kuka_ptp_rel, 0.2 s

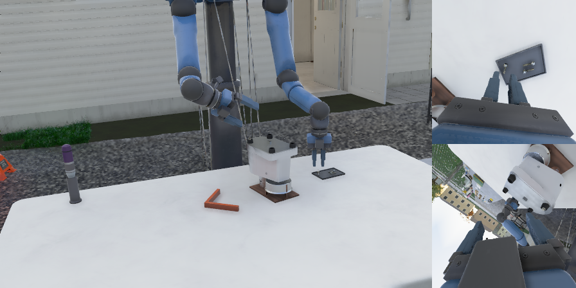R joints 10 37 62 61 -104 39, 636 -123 1091, -3 86 -50, -59 -42 -69, 94. L joints 0 16 67 0 -84 -24, 523 217 818, -1 -1 -100, 40 92 -1, 23. Torso joints 793. Base. Camera 2085 -599 1480, -92 23 -31, 26 96 -6

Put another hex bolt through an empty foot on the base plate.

R: PTP_REL {A1 -0.01, A2 -0.04, A3 0.11, A4 0.01, A5 -0.02, A6 0.05}
L: PTP_REL {A1 0.10, A2 -0.06, A3 -0.08, A4 0.02, A5 0.31, A6 -0.75}
